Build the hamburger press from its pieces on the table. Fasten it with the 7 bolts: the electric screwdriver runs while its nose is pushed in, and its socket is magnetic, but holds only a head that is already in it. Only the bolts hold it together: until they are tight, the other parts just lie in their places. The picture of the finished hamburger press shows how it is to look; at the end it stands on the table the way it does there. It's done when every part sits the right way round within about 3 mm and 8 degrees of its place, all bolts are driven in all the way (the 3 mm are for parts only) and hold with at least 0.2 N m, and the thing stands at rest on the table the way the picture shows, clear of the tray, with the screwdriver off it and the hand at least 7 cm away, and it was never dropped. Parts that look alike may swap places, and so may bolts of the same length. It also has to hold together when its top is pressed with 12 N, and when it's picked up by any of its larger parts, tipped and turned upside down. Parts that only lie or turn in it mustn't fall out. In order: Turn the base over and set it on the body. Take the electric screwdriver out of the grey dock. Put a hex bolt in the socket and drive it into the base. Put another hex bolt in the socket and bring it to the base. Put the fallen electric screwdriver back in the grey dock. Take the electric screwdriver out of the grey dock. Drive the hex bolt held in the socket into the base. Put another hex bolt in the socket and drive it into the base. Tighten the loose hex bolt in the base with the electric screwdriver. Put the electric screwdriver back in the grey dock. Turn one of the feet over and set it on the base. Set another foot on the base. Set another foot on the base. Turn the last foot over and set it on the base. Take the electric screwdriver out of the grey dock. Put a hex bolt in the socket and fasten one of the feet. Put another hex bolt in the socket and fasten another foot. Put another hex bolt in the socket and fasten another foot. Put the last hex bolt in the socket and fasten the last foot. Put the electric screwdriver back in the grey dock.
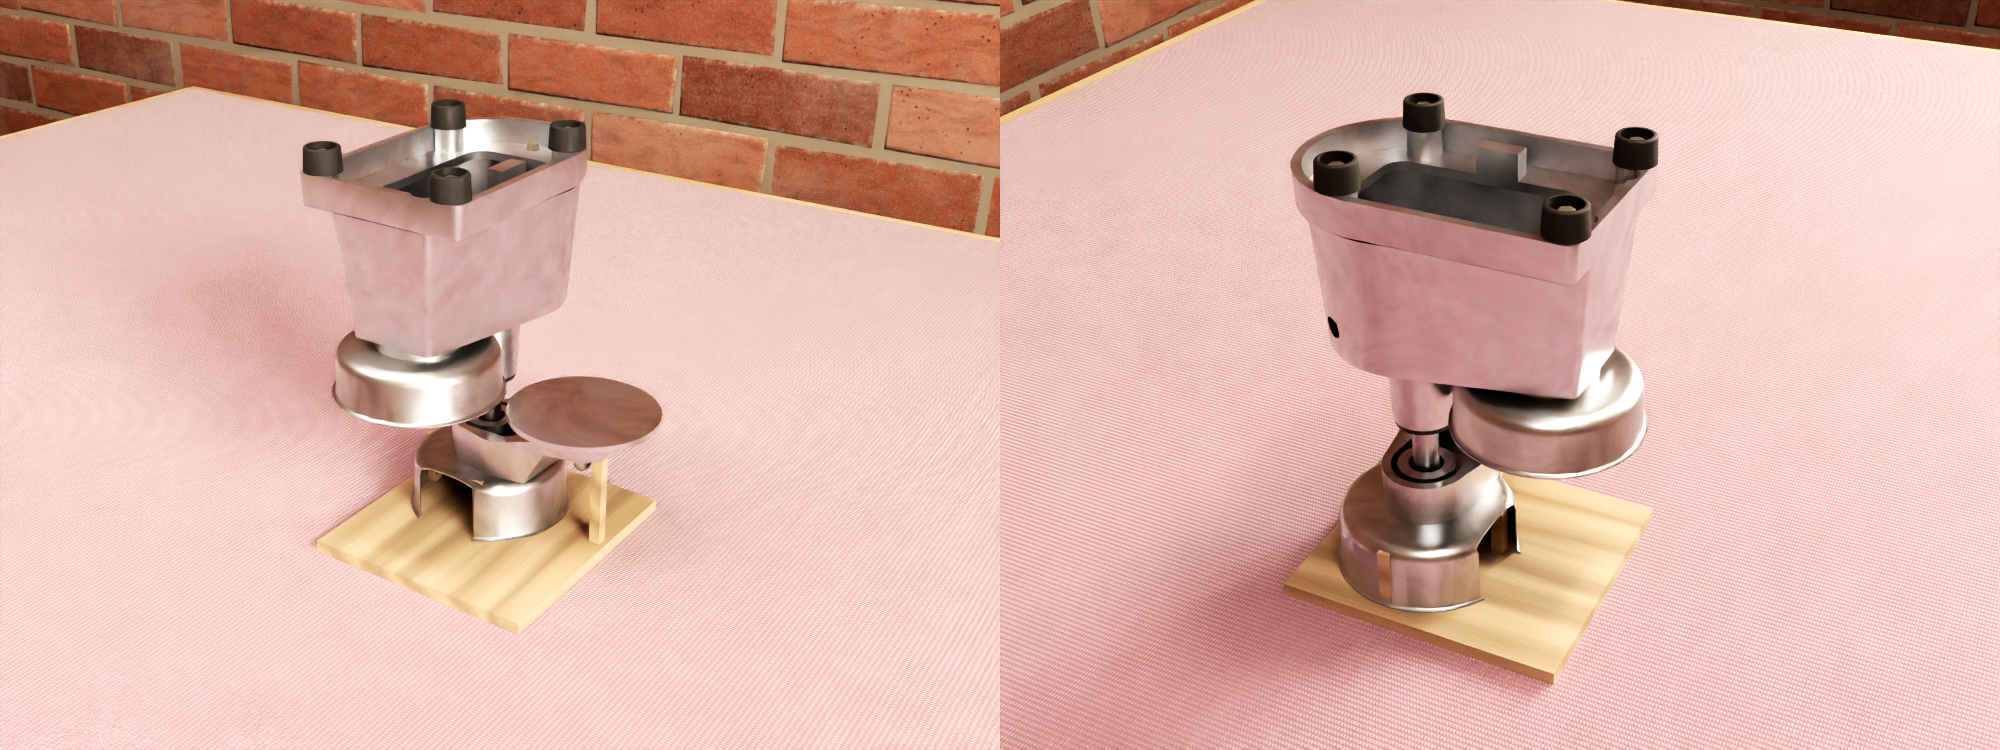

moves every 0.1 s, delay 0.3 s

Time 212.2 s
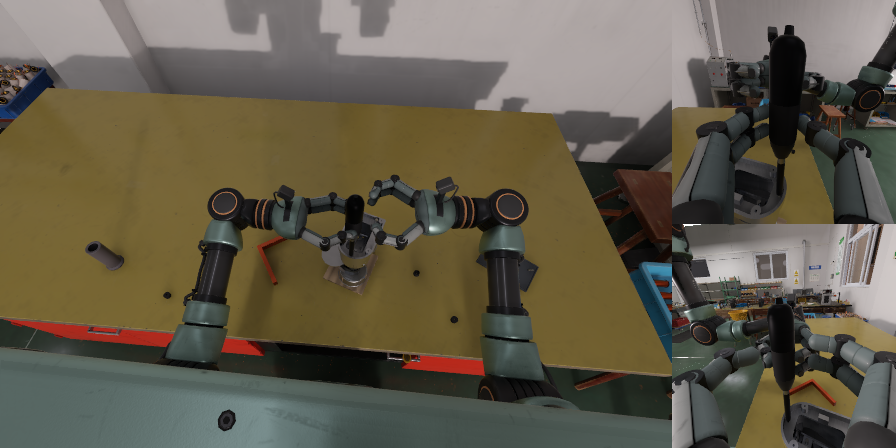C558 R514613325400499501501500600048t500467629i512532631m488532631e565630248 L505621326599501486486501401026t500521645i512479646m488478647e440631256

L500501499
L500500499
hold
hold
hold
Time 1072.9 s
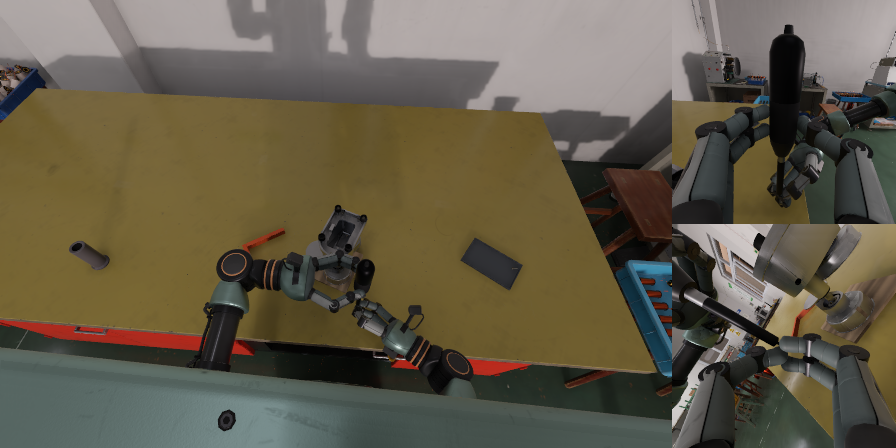C558 R509673303422504562540580545000t500495628i512504630m488504630e550626201 L509637304600501490490500400026t500521644i512478646m488478646e444631231

R500500499
hold
Rt500501499m500499499
Rt500498500i500503500m500503500
Rt500493501i500508501m500508501
Rt500490502i500510501m500510501
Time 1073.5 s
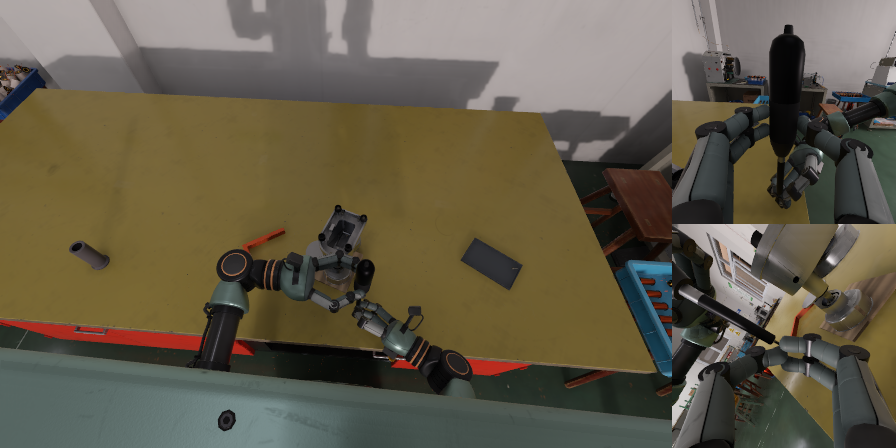C558 R509673303422504562540580545000t500495628i512504630m488504630e550626202 L509637304600501490490500400026t500521644i512478646m488478646e444631231

Rt500492501
hold
hold
hold
hold
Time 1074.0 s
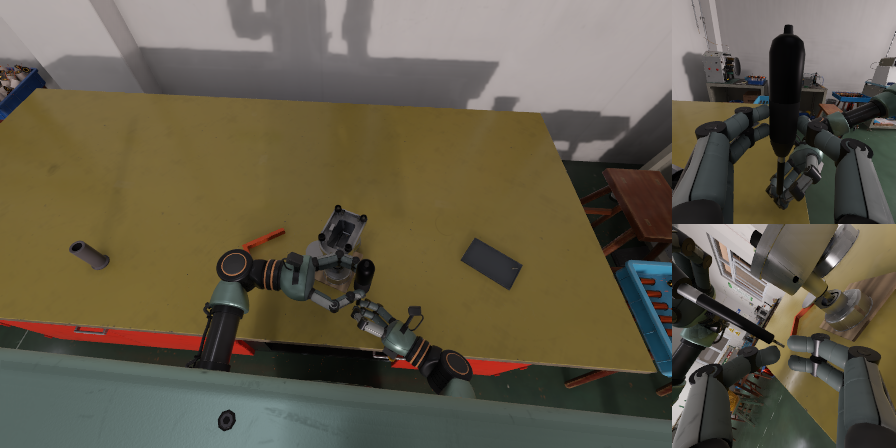C558 R509674303421504562540580545011t500486630i512513631m488513630e550626202 L509637304600501490490500400026t500521644i512478646m488478646e444631231

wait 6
R500500499
R500501499 L500498499
R499502500 L500496499
R500503500 L500493499
